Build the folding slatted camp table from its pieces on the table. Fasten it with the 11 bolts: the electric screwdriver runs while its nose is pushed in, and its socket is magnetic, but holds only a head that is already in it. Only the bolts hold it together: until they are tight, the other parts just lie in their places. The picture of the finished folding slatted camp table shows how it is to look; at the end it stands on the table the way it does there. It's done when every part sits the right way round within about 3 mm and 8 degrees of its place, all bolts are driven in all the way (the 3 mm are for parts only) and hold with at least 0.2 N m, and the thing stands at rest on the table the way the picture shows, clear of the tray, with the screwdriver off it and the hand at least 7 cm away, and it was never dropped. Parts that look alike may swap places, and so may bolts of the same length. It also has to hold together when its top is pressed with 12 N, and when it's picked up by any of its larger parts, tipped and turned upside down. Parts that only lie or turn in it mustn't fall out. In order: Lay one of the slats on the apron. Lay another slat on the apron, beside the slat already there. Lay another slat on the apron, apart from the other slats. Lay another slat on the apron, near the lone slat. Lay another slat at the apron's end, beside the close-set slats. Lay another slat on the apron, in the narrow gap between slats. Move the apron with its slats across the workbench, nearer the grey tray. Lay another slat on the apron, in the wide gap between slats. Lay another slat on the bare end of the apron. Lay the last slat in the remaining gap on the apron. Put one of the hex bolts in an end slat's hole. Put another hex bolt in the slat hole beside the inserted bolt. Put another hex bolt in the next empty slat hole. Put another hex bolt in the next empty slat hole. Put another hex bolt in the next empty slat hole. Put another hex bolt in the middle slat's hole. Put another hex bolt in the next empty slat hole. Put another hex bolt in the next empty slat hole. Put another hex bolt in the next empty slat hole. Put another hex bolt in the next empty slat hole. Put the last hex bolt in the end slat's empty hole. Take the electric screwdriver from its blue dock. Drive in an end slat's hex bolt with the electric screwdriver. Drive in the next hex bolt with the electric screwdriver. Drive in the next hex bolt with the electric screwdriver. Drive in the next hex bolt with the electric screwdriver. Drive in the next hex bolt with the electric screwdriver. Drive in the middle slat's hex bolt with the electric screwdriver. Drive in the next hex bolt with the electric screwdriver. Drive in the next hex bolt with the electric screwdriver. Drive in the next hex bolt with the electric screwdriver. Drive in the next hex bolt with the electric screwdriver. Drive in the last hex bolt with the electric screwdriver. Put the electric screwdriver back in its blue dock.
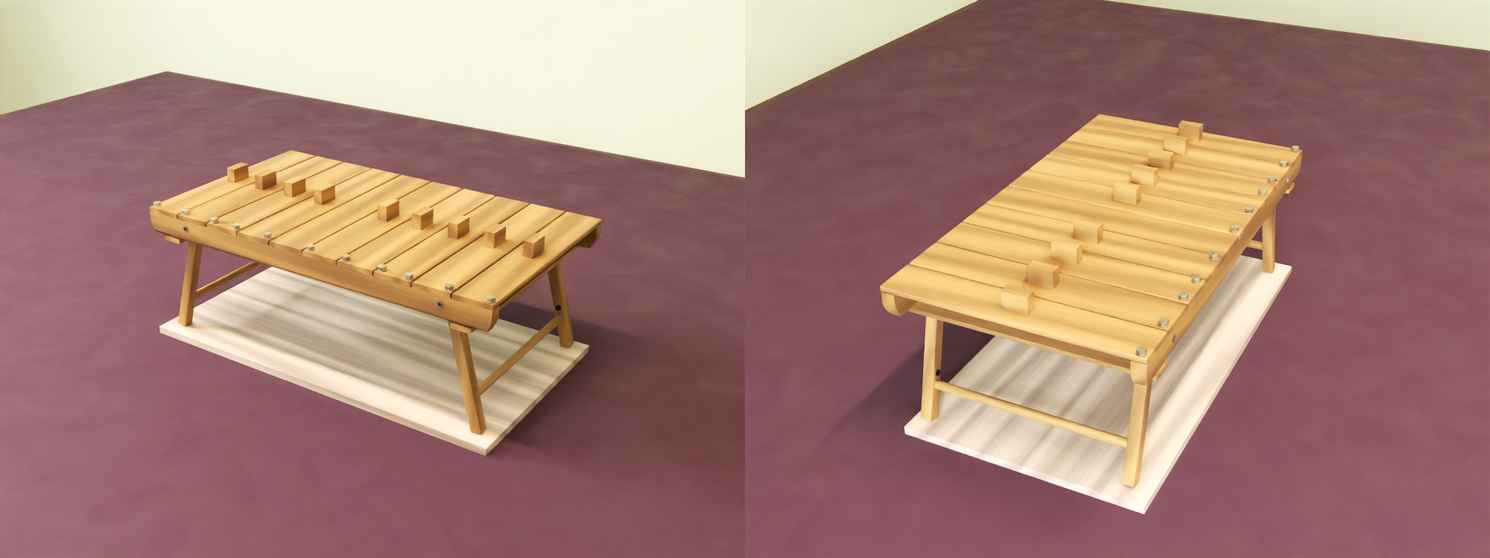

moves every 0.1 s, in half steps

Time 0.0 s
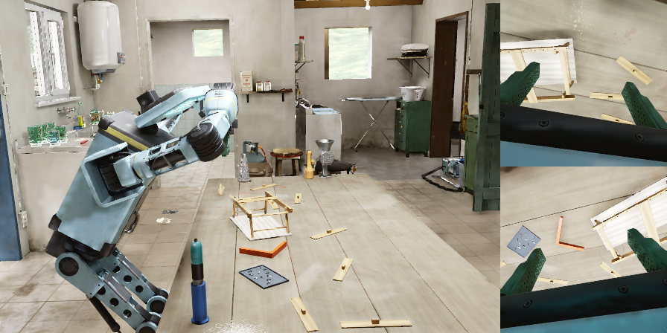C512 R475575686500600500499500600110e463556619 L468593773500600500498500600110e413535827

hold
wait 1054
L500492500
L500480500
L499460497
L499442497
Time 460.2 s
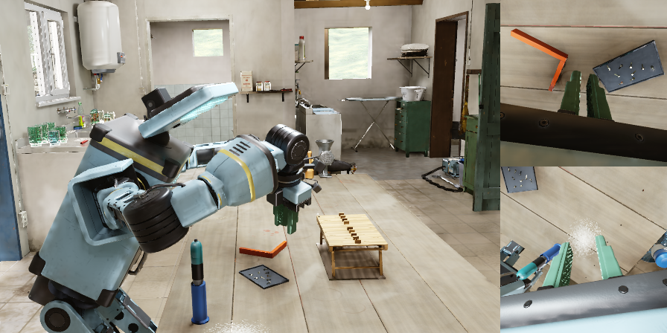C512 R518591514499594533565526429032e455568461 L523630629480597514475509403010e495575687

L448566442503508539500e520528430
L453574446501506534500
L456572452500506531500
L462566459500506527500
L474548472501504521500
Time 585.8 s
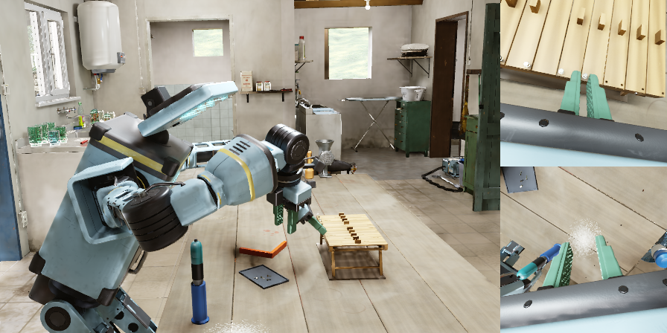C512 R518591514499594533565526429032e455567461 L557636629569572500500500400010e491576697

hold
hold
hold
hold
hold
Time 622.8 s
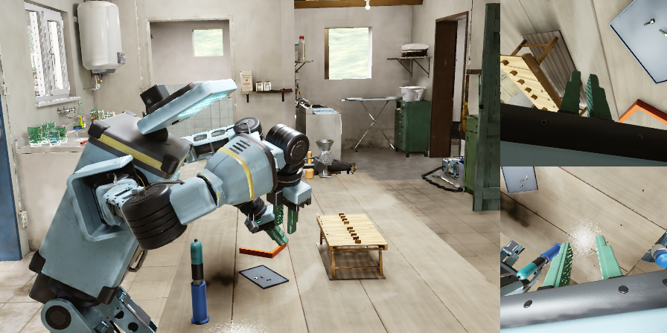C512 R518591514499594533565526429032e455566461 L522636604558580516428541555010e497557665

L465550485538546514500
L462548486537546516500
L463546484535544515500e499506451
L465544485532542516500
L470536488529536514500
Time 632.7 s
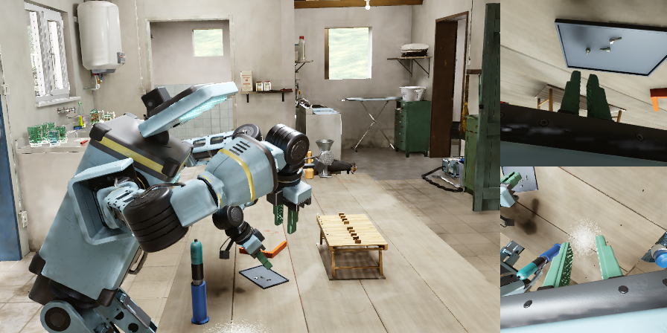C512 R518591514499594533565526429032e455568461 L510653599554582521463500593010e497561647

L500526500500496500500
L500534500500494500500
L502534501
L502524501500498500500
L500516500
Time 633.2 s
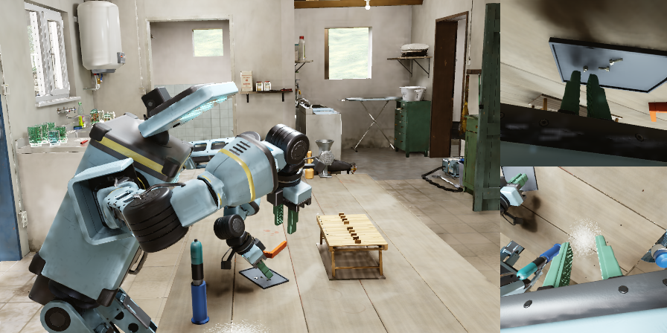C512 R518591514499594533565526429032e455568461 L510660599553582523460500592010e498567645

L498514499
L500510500
L500504500
hold
L498500499500500500490
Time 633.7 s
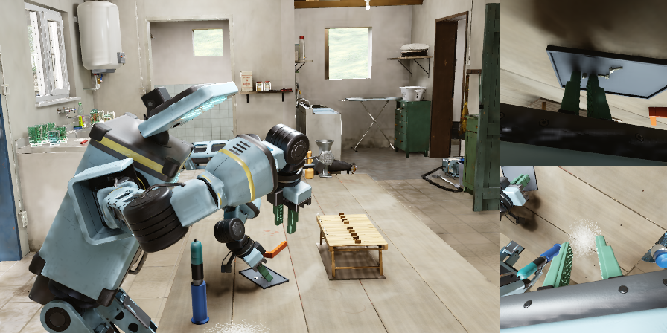C512 R518591514499594533565526429032e455568461 L510662599553582523460500592010e498569644

hold
L500500500
hold
hold
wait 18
L500492500
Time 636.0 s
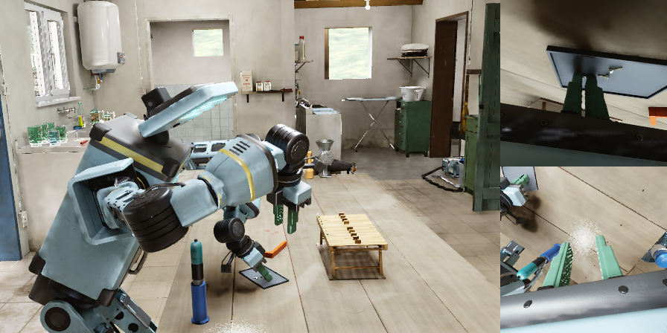C512 R518591514499594533565526429032e455568461 L510662599553582523460500592006e498569644

L502480501
L506462501495494497500
L512444503487484494500
L519440507478472490500
L529442509471462486500e499468539
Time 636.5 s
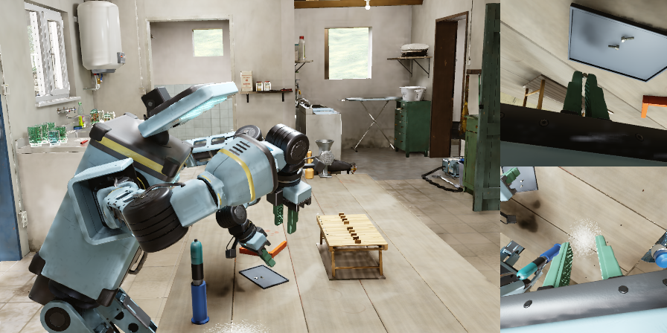C512 R518591514499594533565526429032e455568461 L513650600554581521446514583006e498562650

L534446512466458483500
L534446512464456483500
L531450513463456484500
L534448512463456484500
L534450512462456486500
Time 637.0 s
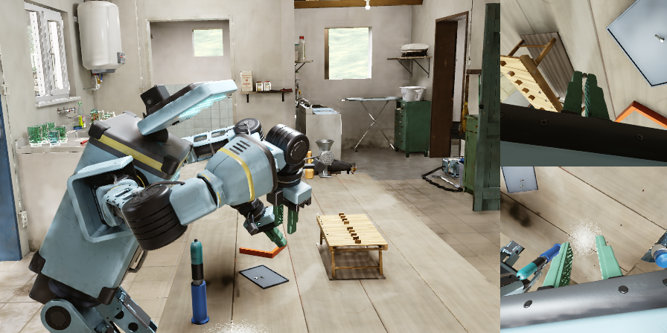C512 R518591514499594533565526429032e455567461 L523635604558580516423547544006e497557663

L532450511462456486500
L532456511462456486500
L534464512462456486500e496498531
Re502504501 L532474511461456488500
L531480510461458488500e497512530
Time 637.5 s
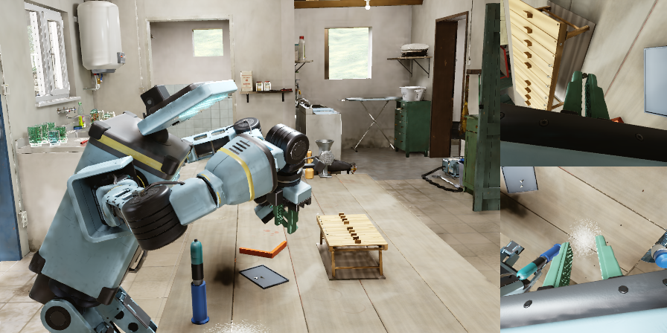C512 R518592514499594533565526429032e455567461 L532625607561578512422562489006e496557673

L530488512461458488500
L531488513461458488500
L531498513460458490500
L532502511458458491500
L532500511458458491500
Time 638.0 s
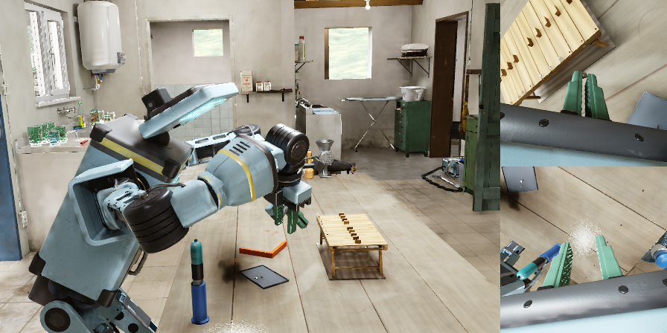C512 R518591514499594533565526429032e455568461 L541623610564576507444554437006e496564680

L531500513460460492500
L531500513458460491500e497524521
L532498511458460491500
L534498512457460493500
L534502512456460494500
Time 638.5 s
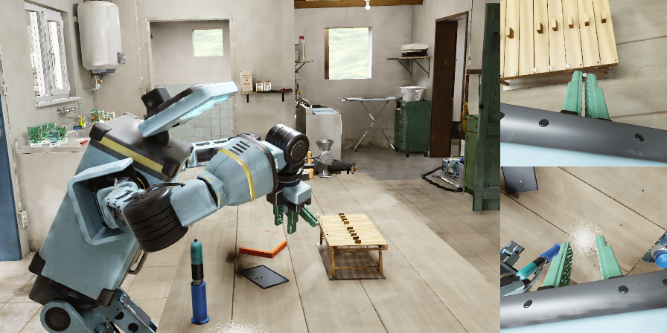C512 R518591514499594533565526429032e455567461 L550623614568574502478523405006e495572686

L530508512461464494500
L522520510469470496500
L516528508478478496500
L510534503486488498500
L506536501e498518499
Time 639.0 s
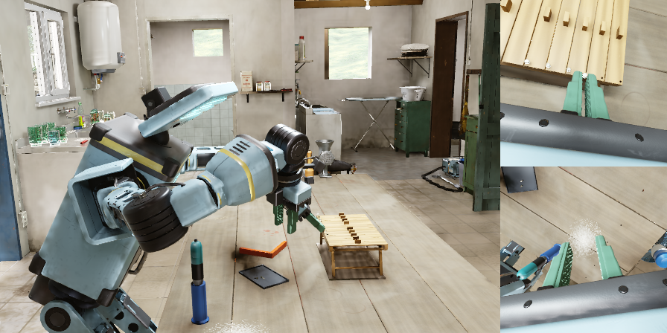C512 R518591514499594533565526429032e455567461 L554630616569572500500500400006e495581689

L502530501498498499500
L500518500
hold
hold
hold
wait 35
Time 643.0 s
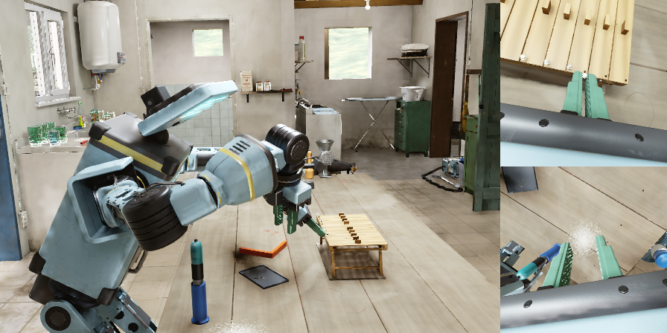C512 R518591514499594533565526429032e455567461 L555633616570572500500500400006e494583688

L504502500
L512504499
L514504498
L514504498
L510504498
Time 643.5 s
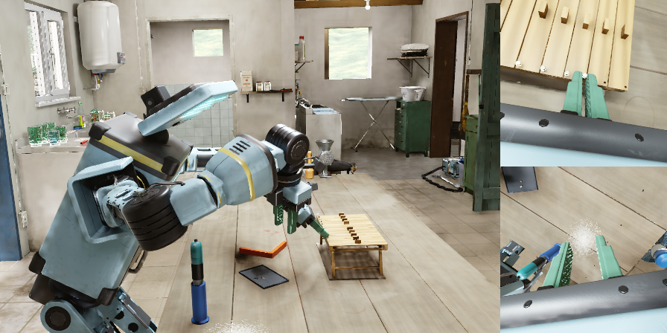C512 R518591514499594533565526429032e455567461 L558634615569572500500500400006e495583687

L503504499
hold
L500504500
hold
L499506502
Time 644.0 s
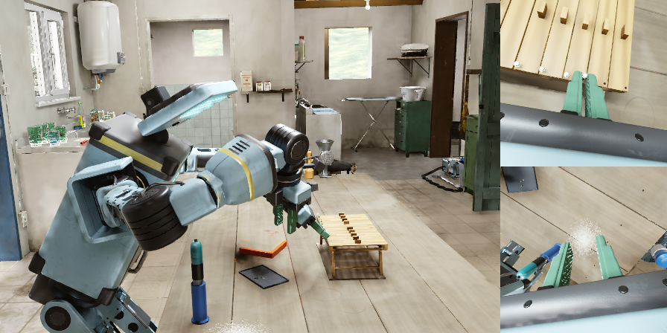C512 R518591514499594533565526429032e455567461 L558635615570572500500500400006e495584687

hold
L499508502
hold
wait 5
L499506502
L496504503
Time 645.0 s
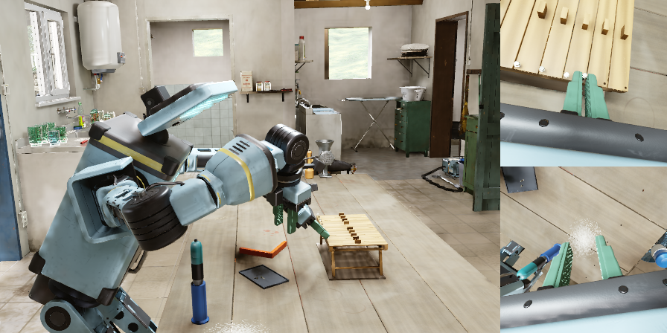C512 R518591514499594533565526429032e455567461 L558635615570571500500500400006e495584687

hold
hold
L500504500
L500504500
hold
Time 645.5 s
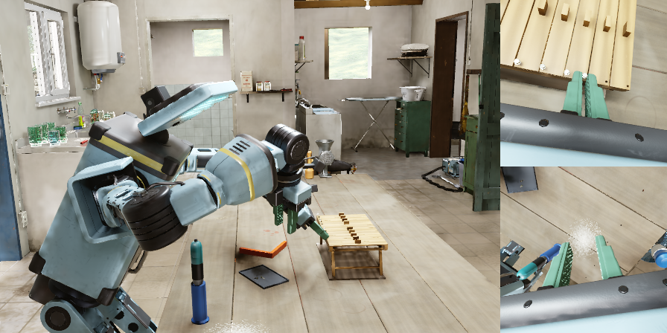C512 R518591514499594533565526429032e455567461 L557636615570572500500500400006e495584687

hold
hold
hold
hold
L500500500499500502514
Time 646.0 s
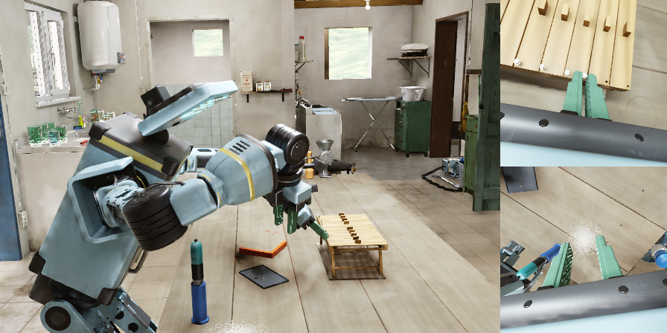C512 R518591514499594533565526429032e455567461 L557636615570572500500500400006e495584687

L500500500499500502504
L500500500500500500500
hold
hold
hold
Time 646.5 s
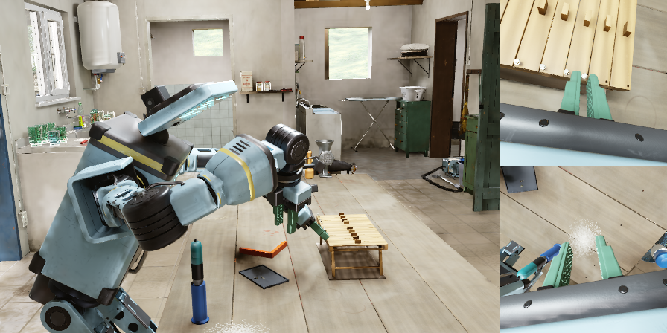C512 R518591514499594533565526429032e455567461 L557636615569572500500500400010e495584687

hold
hold
hold
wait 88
L500498500
L500488500
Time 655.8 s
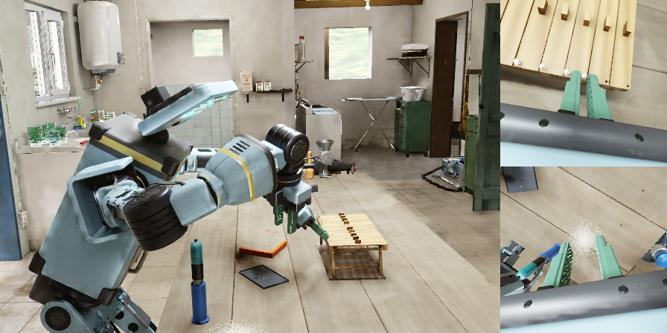C512 R518591514499594533565526429032e455567461 L557635615569572500500500400010e495584687

L499472502500500500509
L499450502
L492436498498496504500e502460501
L464456492488484516500
L434484484477472529500
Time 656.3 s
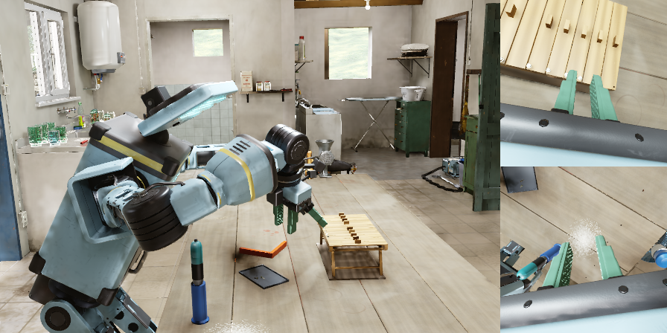C512 R518591514499594533565526429032e455567461 L554624615565576501506496400019e495578688

L418502481472464535500
L415508479474460536500
L415518479478458536500e506514483
L415528479482458538500
L417544482484458537500
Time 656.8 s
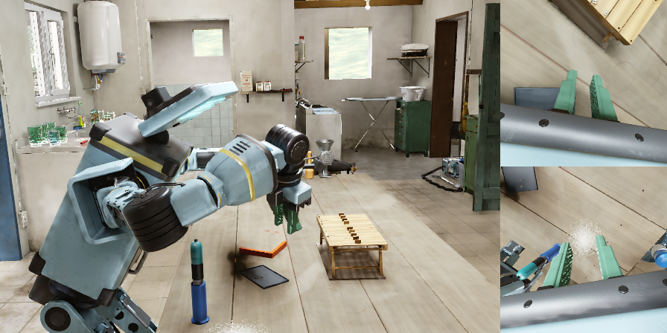C512 R518591514499594533565526429032e455567461 L530627610536593500545483412019e496582685

L419560483487458536500
L426574484491460533500
L434580486493464528500
L442574487495470524500
L450560489499476521500
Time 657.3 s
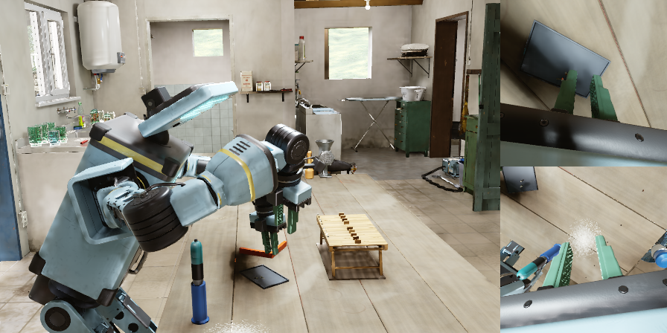C512 R518591514499594533565526429032e455567461 L512644606510599500574493434019e495597681

L465542494499482515500
L479526497500488509500e496512498
L490512497
hold
hold
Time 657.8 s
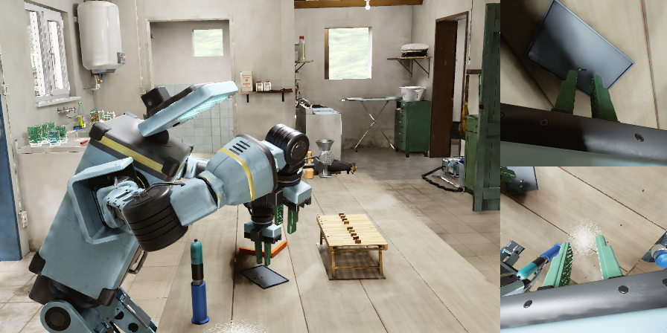C512 R518591514499594533565526429032e455567461 L505652605500600501582500443019e494601680

hold
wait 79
L500504500
L500514500500502500500
L502526501500504500500
L502536501500504500500
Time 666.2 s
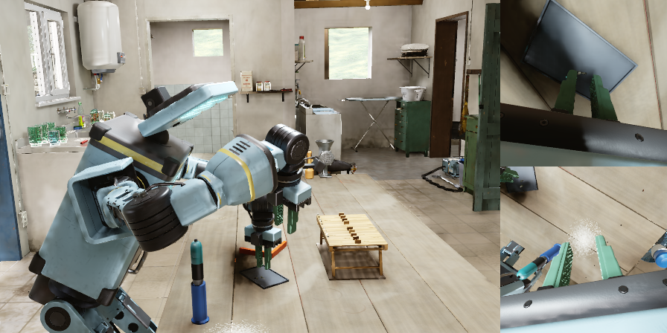C512 R518591514499594533565526429032e455567461 L506656605500600501581500441019e493602680

L502538501500504500500
L502530501498504499500
L502520501
L499516502
L500512500
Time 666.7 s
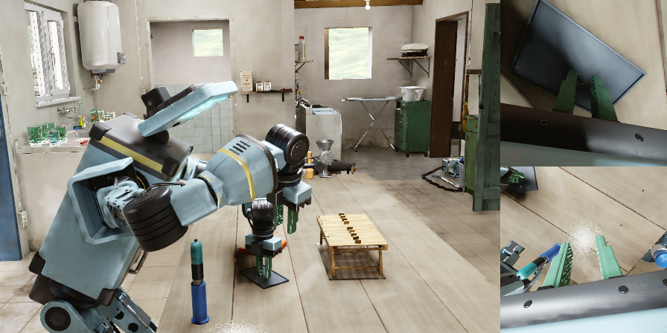C512 R518591514499594533565526429032e455567461 L506663605500600500580500440019e492606681

L500506500
hold
hold
L500500500500500500497
hold
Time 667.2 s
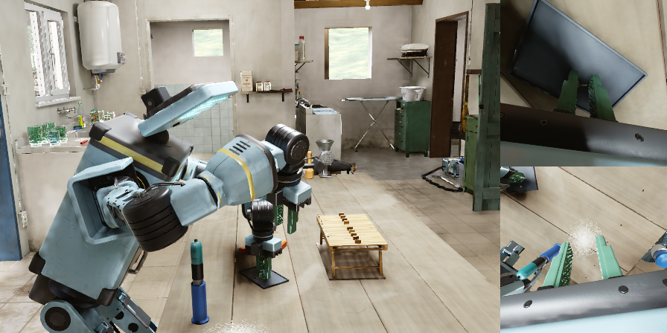C512 R518591514499594533565526429032e455567461 L506664605500600500580500440016e492606681

L500500500500500500497
hold
L500500500500500500497
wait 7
L500492500
L499482502
L502478501500512500500
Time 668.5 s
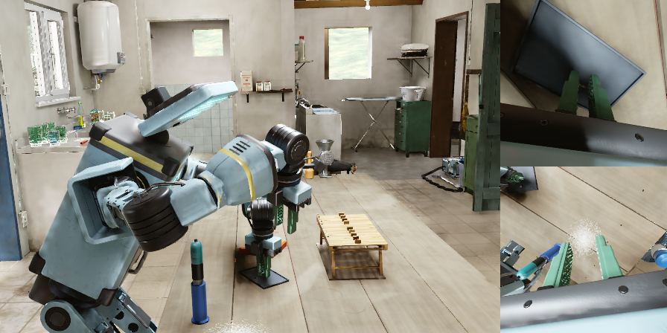C512 R518591514499594533565526429032e455567461 L506662605500600500580500440014e492605681

L503482499500530500500
L502490496502546501500
L502496496502556501500
L504498495500560500500
L504500495499562502500
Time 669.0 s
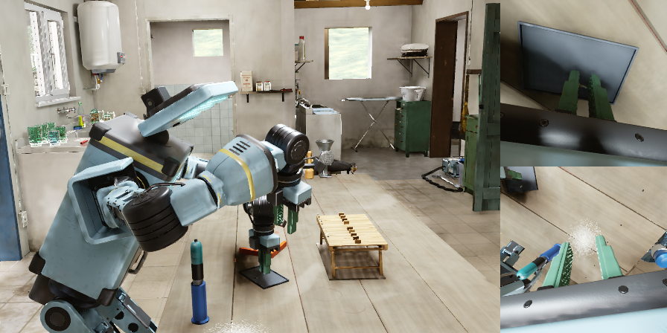C512 R518591514499594533565526429032e455567461 L507659604500600501547500412014e493602680

L504502497499562502500
L504500497500560500500e505482498
L504500495498560499500
L504500495500562500500
L504500497500562500500
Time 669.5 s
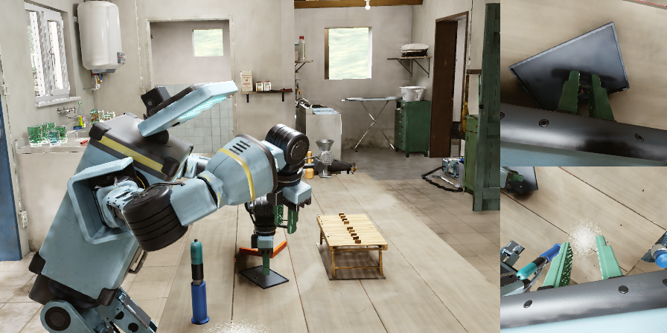C512 R518591514499594533565526429032e455567461 L508660603500600500489500401014e495598679

L504498497500560500500
L503502499500550500500
L503506499500538500500
L503512499500522500500
L500514500
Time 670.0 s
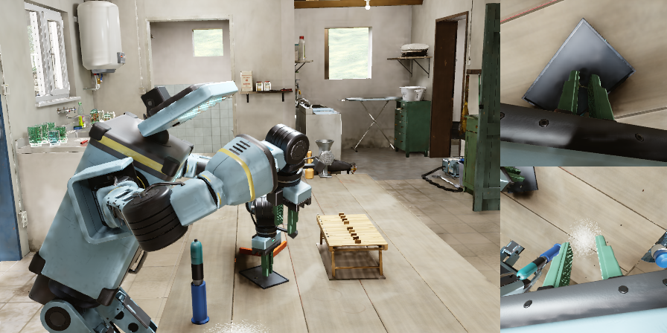C512 R518591514499594533565526429032e455567461 L509661603500600501450500413014e495597678

L500516500
L500516500
L498510499
L500504500500500500505
hold
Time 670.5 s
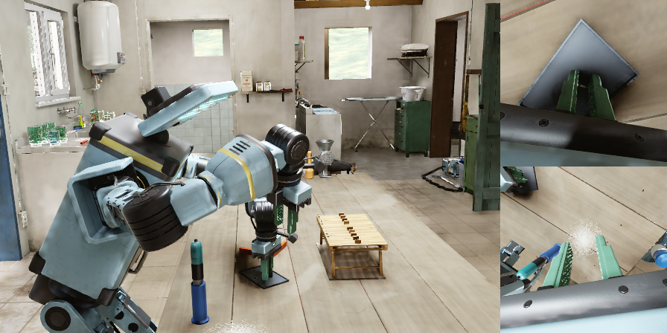C512 R518591514499594533565526429032e455567461 L509664603500600500450500413019e495599678

hold
hold
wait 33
L500498500
L500492500
L500482500
